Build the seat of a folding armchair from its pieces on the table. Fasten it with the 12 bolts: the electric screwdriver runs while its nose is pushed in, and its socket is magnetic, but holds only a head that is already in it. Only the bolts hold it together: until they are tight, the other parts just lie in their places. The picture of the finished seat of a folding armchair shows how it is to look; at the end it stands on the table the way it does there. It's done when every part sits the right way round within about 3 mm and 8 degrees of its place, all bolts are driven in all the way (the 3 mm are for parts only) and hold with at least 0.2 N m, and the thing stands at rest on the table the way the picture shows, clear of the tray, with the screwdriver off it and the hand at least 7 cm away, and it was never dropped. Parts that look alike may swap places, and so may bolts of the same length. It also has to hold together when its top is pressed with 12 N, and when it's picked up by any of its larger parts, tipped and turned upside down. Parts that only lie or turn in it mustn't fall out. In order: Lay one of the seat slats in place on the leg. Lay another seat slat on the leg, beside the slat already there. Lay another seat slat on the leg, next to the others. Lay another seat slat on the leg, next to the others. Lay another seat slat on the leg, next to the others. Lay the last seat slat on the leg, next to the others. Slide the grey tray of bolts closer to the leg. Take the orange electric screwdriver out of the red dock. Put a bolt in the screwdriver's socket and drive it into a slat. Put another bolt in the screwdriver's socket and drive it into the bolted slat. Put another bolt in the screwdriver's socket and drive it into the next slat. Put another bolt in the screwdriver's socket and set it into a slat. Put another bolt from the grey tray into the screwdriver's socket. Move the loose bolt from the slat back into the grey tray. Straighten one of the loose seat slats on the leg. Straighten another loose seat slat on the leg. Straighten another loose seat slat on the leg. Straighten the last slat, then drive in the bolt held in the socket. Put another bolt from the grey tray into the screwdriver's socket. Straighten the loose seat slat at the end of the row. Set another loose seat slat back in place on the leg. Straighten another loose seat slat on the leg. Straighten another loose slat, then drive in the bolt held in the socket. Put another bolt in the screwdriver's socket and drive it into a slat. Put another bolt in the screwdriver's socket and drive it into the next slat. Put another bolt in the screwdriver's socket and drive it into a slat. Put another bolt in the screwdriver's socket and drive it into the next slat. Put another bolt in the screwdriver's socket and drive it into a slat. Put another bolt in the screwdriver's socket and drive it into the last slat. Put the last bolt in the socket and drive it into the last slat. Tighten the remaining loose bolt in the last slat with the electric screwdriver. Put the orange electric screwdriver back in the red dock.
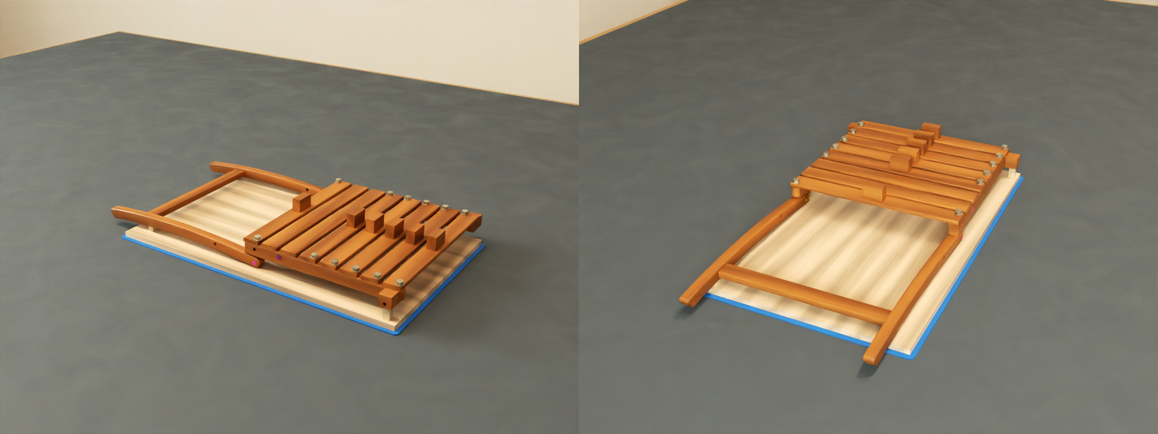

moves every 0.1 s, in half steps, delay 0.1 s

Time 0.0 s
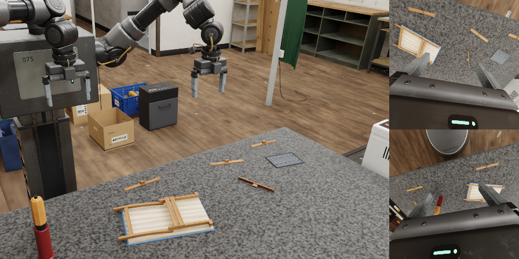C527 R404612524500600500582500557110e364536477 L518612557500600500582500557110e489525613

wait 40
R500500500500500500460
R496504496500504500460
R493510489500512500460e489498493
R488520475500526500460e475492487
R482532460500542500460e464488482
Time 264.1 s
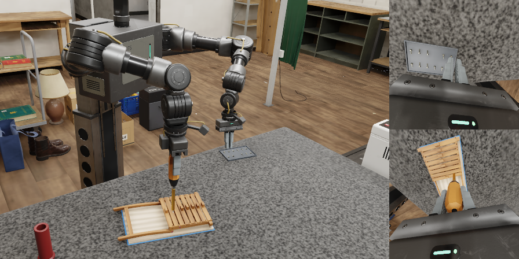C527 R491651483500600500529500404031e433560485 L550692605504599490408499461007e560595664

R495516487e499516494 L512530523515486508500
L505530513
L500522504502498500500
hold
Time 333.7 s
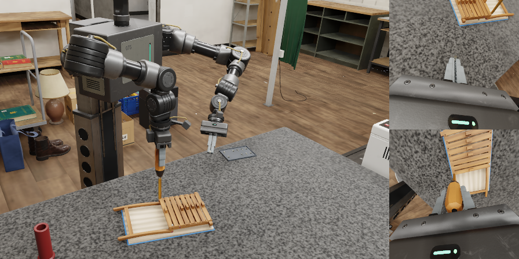C527 R479658513500600499530499404032e433562484 L523682569482561423403499523002e557619678

L457488427438516518500
L462492442446512517500
L474494459463508512500
L484498476475504508500
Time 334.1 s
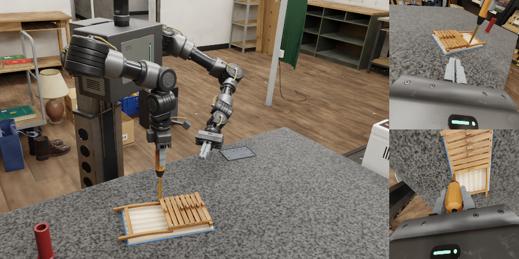C527 R479659513500600499530499404032e433563484 L516679557469528409405500532002e551633676

R498508500 L493500489
L496502496496502502500
L500500498
hold
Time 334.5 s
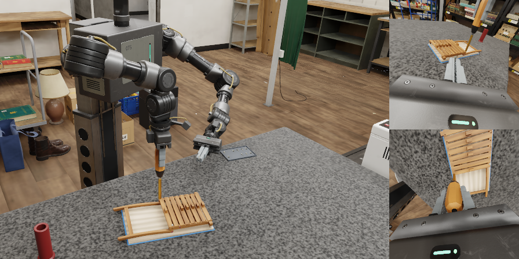C527 R479659513500600499530499404032e433563484 L514679554466516407406500535002e547639674

hold
R500506500
hold
hold
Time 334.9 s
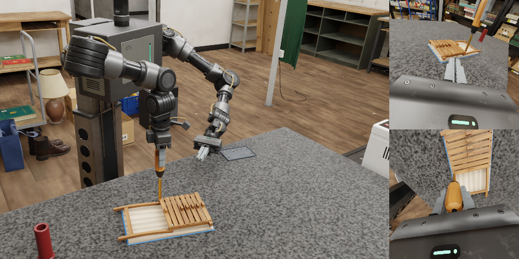C527 R479659513500600499530499404032e433563484 L514679554466516407406500535002e547639674

hold
R500506500
hold
R500508498
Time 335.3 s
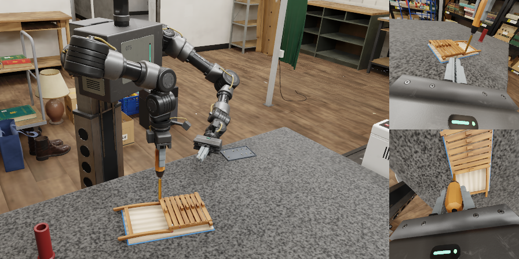C527 R479659513500600500530500404032e433563484 L514679554466516407406500535002e547639674

hold
hold
hold
hold
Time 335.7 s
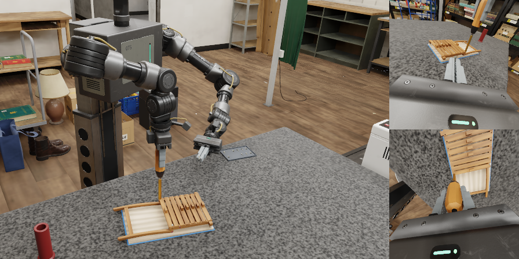C527 R479659513500600500530500405032e433563484 L514679554466516407406500535002e547639674

hold
hold
R500508500
hold
hold
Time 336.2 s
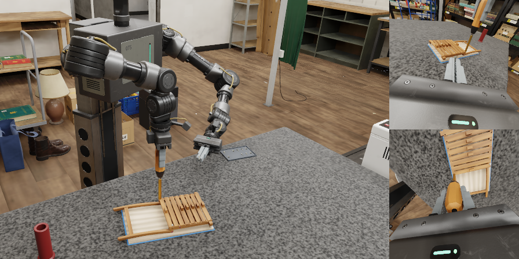C527 R479659513500600500530500404032e433563484 L514679554466516407406500535002e547639674

hold
hold
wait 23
R500506500
R498490500
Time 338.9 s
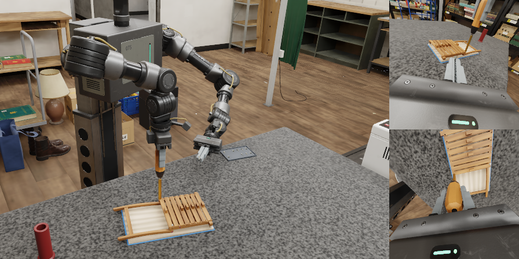C527 R479659513500600500530500404032e433563484 L514679554466516407406500535002e547639674

R498470500
R500460504e491470507
R505458509
R512448517
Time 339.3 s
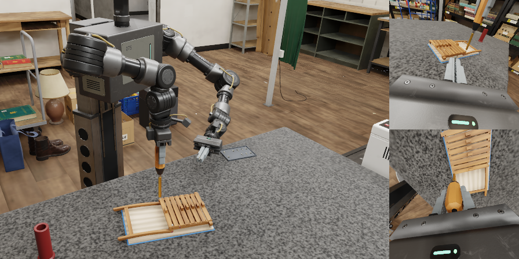C527 R479654513500600500529500404032e432559485 L514679553466516408406500535002e547639674

R519430528 L500500502
R530416539
R537414552
R548432563e548448547
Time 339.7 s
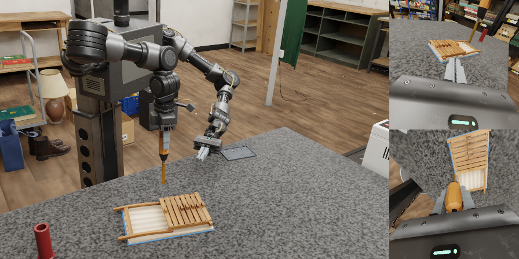C527 R484640519500600500529500404032e435549491 L514679553466516408406500535002e547639674

R557458572
R567482577
R572494582
R574498582e584492565
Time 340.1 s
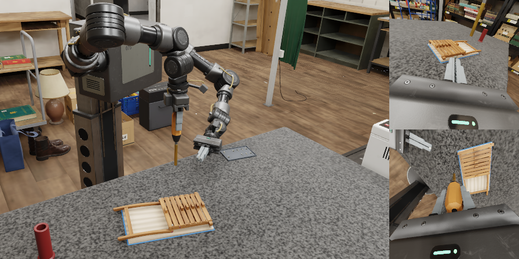C527 R495633534500600500529500404032e450544502 L514679554466516407406500535002e547639674

R570500581
R561502572
R553504558
R540506540
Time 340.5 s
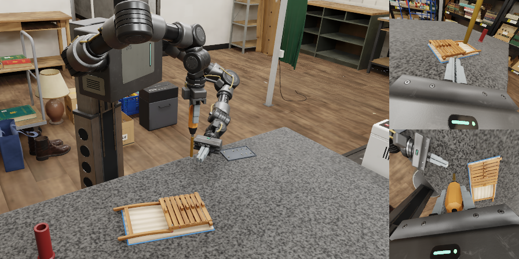C527 R509633549500600500529500404032e464544514 L514679554466516407406500535002e547639674

R527508529
R514506518
hold
R500498502
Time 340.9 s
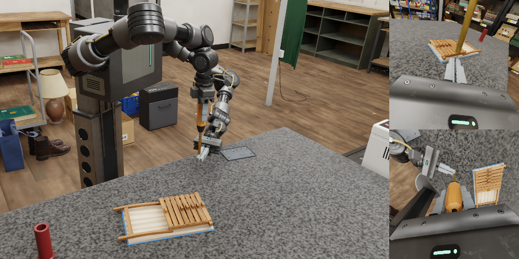C527 R514635554500600500529500404032e468546518 L514679554466516407406500535002e547639674

hold
hold
hold
hold
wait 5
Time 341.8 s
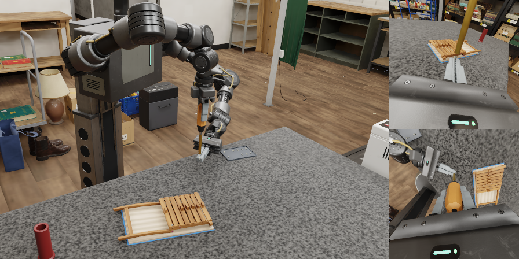C527 R514635554500600500529500404032e468546518 L514679554466516407406500535002e547639674

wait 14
R498500498
R496504496
R499506494
R500506496
R502506498
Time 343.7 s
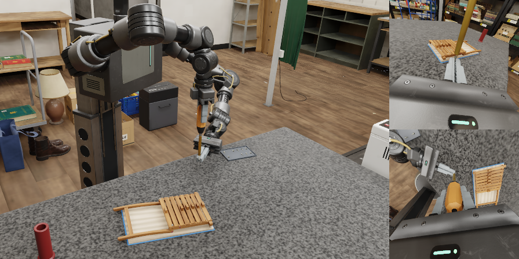C527 R514636553500600500529500404032e468546517 L514679554466516407406500535002e547639674

R500506500
R500502504
R499500506
R498498504
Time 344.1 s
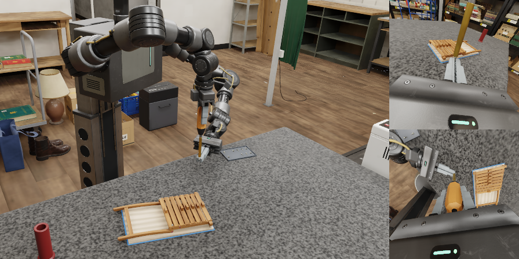C527 R514637554500600500529500404032e468547517 L514679554466516407406500535002e547639674

R494500499
R494500495
R500500496
R504500500
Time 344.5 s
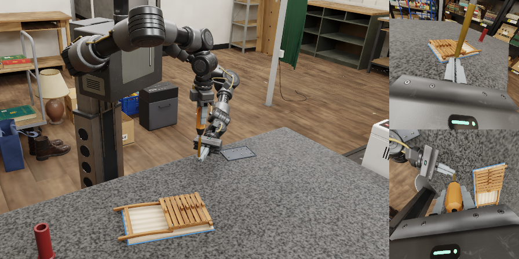C527 R514638553500600500529500404032e468547517 L514679554466517408406500535002e547639674

R503500506
R499500506
R494498501
R496498498
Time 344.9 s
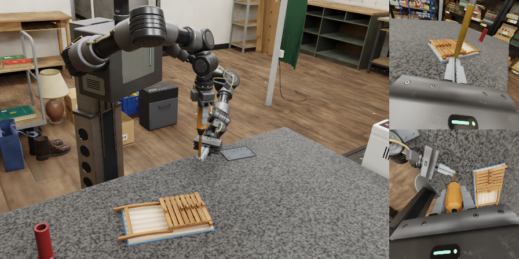C527 R514638554500600499529499404032e469547518 L514679554466517408406500535002e547639674

R501498494
R504500498 L500498500
R504500504
hold
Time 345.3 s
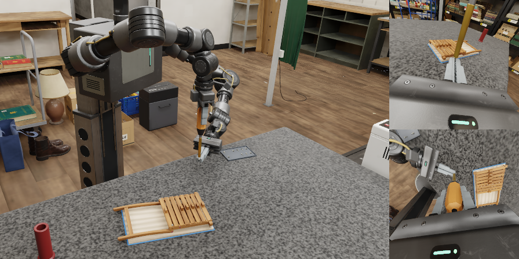C527 R514638554500600500529500404032e469548518 L514679553466517408406500535002e547639674

R498500502
R498500496
R501502490
hold
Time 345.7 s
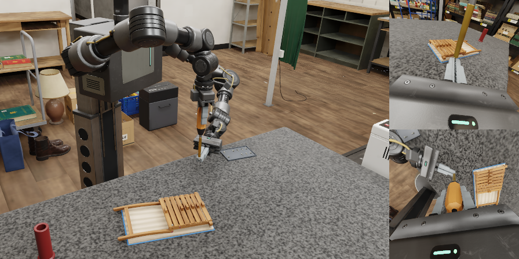C527 R514638554500600500530500404032e469548517 L514679554466517408406500535002e547639674

hold
R500500498
hold
hold
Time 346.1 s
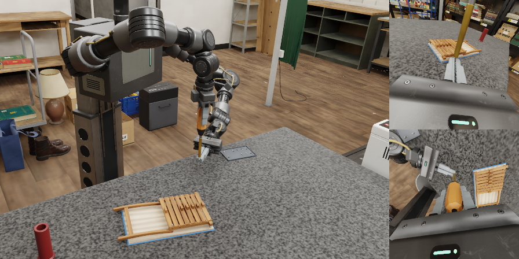C527 R514638553500600501530501404032e468548517 L514679553466517408406500535002e547639674

hold
hold
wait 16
R498502504
R497504506
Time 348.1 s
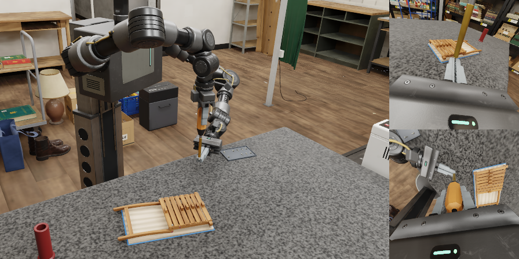C527 R514638553500600501529501404032e468548517 L514679553466517408406500535002e547639674

R497510506
R500512502
hold
R498508498 L500494500494500501500
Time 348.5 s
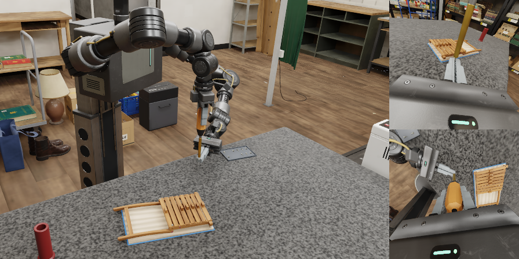C527 R514639554500600500529500404032e469548517 L514680554466517408406500535002e547639674

R498508500 L500492500487500505500
L500494500481500508500
L498492498477500510500
L498492500477498508500
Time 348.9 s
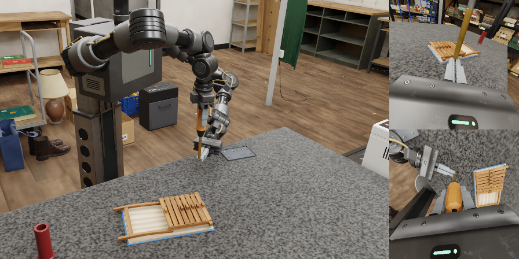C527 R514639554500600500529500404032e469549517 L514679553465508407406500535002e544643674

R498506500 L498492500485498505500
R498504500 L498494500
R498498500 L498496500498500502505
R500494500e498492504 L498494500498500502505
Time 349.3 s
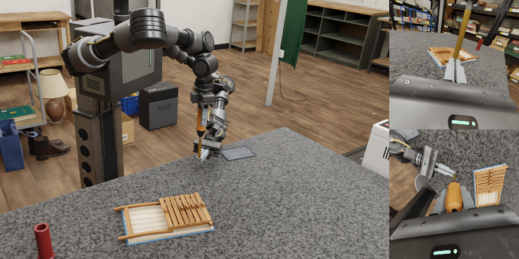C527 R514639554500600500530500404031e469548517 L514679553466501406406500534003e542646674

hold
L500496502498500500500
L500498502498500500505
hold
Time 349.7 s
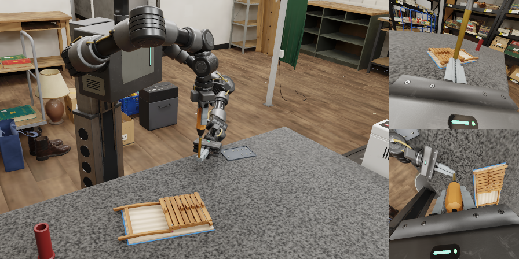C527 R514638554500600500529500404032e468548517 L514678553466500406406500534002e542646674

hold
hold
hold
hold
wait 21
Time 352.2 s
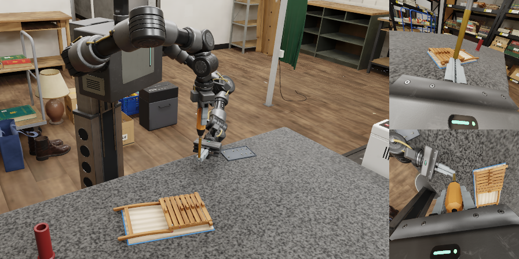C527 R514638554500600500529500404032e469548517 L514678553466500406406500534002e542646674

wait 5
L500498500500502500514
L500498500500502500510
hold
hold
R500494502 L500504504
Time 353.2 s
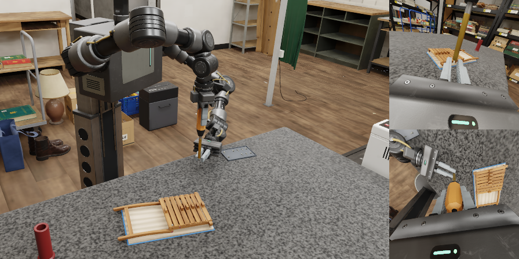C527 R514639554500600500529500404031e469548517 L514678553465500406406500535012e542646674

R498482502 L505506515
R498474498 L511508529502498500497
R495474485 L522512542506492497500
R493486467 L529512549517484494500
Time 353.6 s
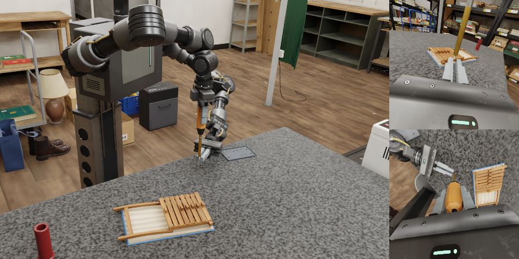C527 R514636553500600500530500404031e467546517 L515679557466501406406500534007e543645679

R490504443 L540510546531474491500
R486518422 L548506541543464490500
R485524406 L554506544553456493500
R484524398e460514454 L554506548557454496500
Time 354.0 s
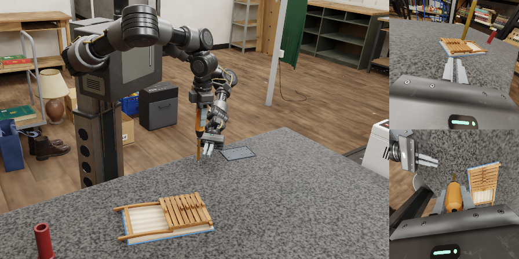C527 R512637541500600500530500404031e461548509 L524681566486524404401499514007e548637689

R486522400 L551506551556454500500
R486518404 L549504553554452503500e534430477
R485516408 L545502549548450507500
R485516408 L540502544543448508500
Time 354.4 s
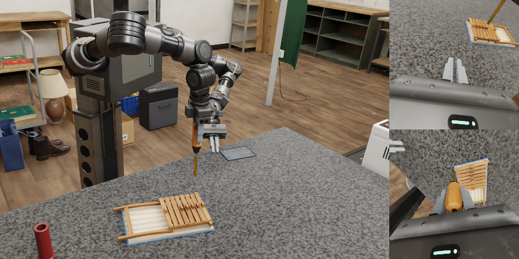C527 R509642521500600500529500404031e454551501 L533682576514558420402498482007e555625687

R487516412 L536504540537448512500
R488516416 L535502536533448513500
R486518416 L534504538529444515500e504430380
R485520408 L536504540526436517500
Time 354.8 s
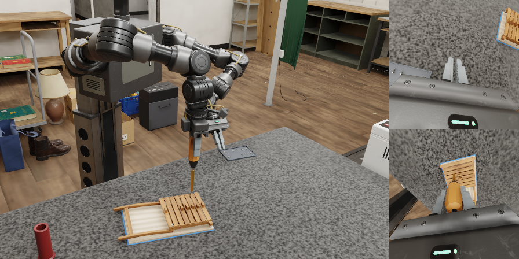C527 R507646504500600500529500404031e449555495 L540683584532576444414498449007e558612670

R485524412e481534474 L534506538522430516500e486422378
R487526426 L531508533520428516500e480410383
R491530451 L527510533517428516500e474410395
R495526471 L523512532511426515500e471424413
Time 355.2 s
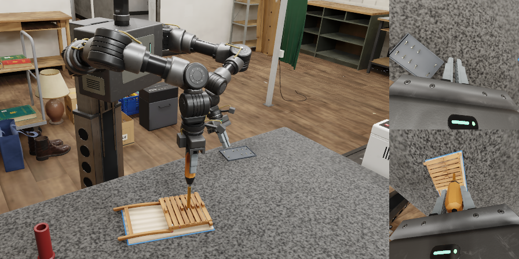C527 R504651487500600500529500404031e446560491 L546684591542586472446499416007e555596649

R497518488 L521512534507426515500e469436427
L519506530505426515500e472444443
Re500504500 L515510530505428515500
L516504526503428514500
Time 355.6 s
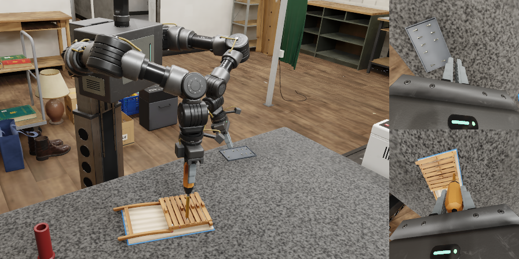C527 R503655485500600500529500404031e446563491 L550687598541591496493499400007e551586638

L513508527499428514500e497492494
L513512529497428514500
L514508525495430514500
L512508523495430514500
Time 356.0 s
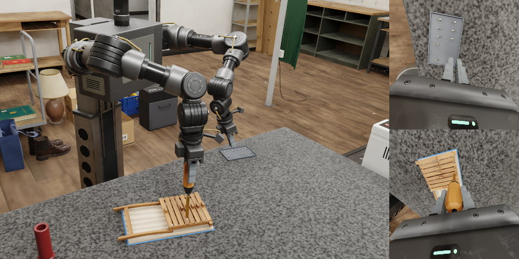C527 R504655485500600500529500404031e446563490 L553688603529595513542499409007e551587639

L514508523493428511500e515516530
Re500500502 L514508522491428511500
L514508522489430509500e516504536
L514506520487430507500e516498538
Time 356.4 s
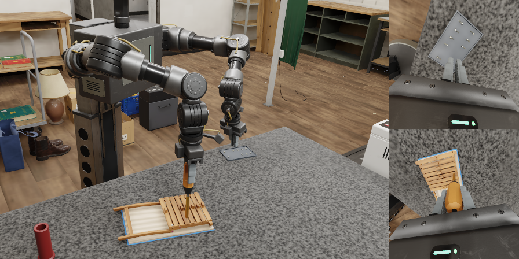C527 R504655485500600500529500404031e446563491 L556690607513597518580500440007e554589646

L514510520487430505500
R500496500 L516508520485430505500
L516510520486428503500
L516508520486430501500
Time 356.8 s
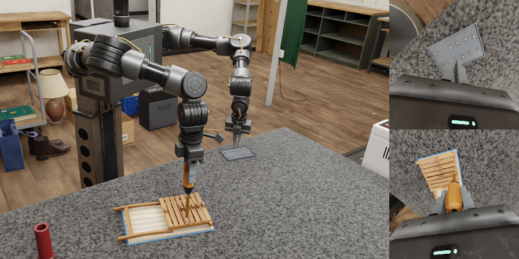C527 R504655485500600500529500404031e446563491 L559692611502599513599500485007e558592656

L517506516486430501500e514516556
L517508514486432499500
L515508514488440497500
L511512511490454497500
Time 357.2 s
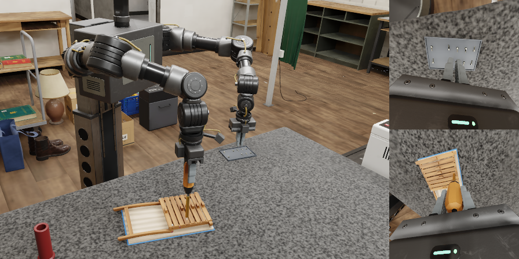C527 R504655485500600500529500404031e446563491 L562693614499600503595500533007e560596666

L507520507494472497500
L506526503498488498500
L502522502500496500500
L500512500
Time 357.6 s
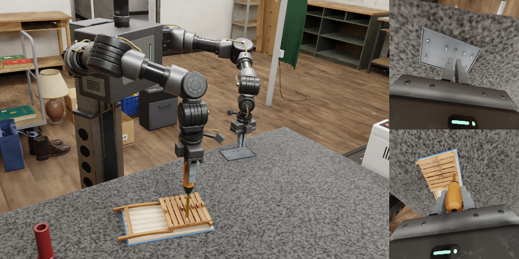C527 R504654485500600500529500404031e446563491 L564697615500600500587500549007e560600669

hold
hold
hold
hold
hold
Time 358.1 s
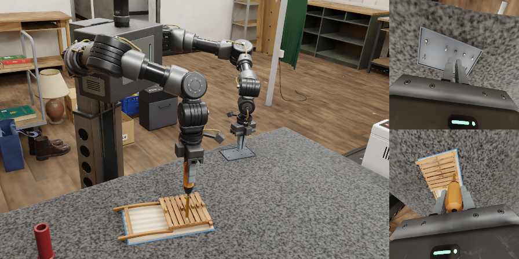C527 R504655485500600500529500404031e446563491 L564698615500600500587500549007e560600668

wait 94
R502498496 L498506504
R507498493 L495514508
R511500489 L495520510
R509502489 L497522506
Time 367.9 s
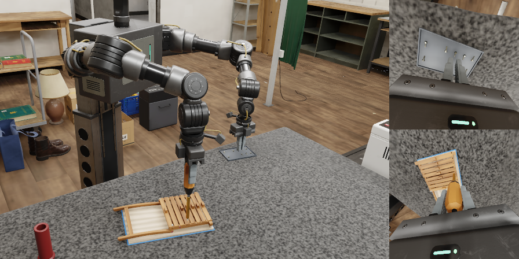C527 R505655483500600500530500404031e447563491 L563701616500600500587500549007e560602669

R505504492e506514497 L498518504
R502506496 L498514502
R500504500 L498508500
R498500502
